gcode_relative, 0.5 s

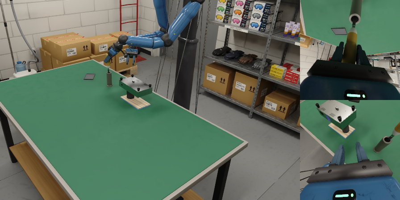R 409 -120 180, 59 58 -56, 72 -69 5, 36. L 565 -205 215, 29 -55 -79, 87 49 -1, 39. Base. Camera 1665 1482 965, -60 -64 -48, -75 67 3

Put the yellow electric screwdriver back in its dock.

T2 G91 G1 X0.2 Y0.3 Z-31.4 A0.0 B0.0 C0.0 S0.0
